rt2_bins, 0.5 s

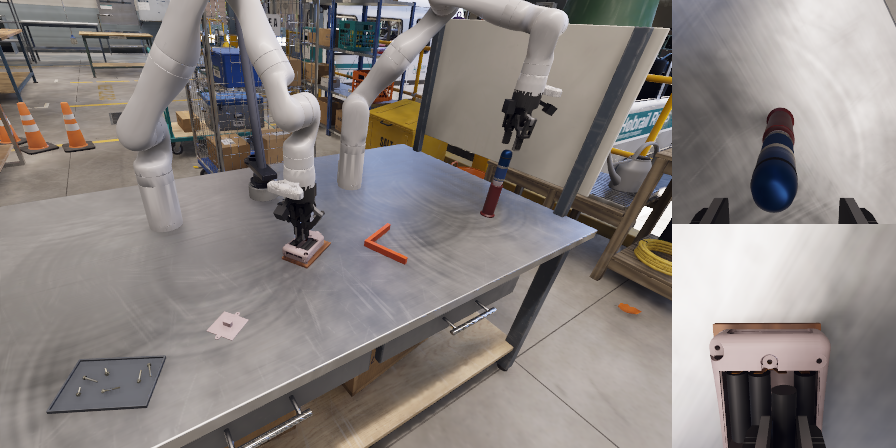R 371 -36 73, -4 6 -100, -86 -52 0, 13. L 472 634 264, 0 0 -100, 87 -50 0, 63. Camera 1053 -381 554, -71 47 -52, 52 85 6

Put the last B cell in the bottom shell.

0 129 127 121 129 127 128 234 128 128 128 128 128 128 68
